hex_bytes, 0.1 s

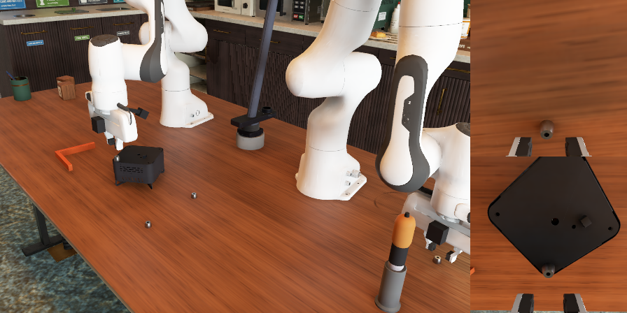R -329 472 1074, -2 100 -1, 68 1 -73, 28. L 458 575 745, 0 100 0, 58 0 -81, 32. Camera 1368, 1 43 90, 100 -1 0

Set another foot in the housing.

800800800800800800A617FE7FA8298008008009A0
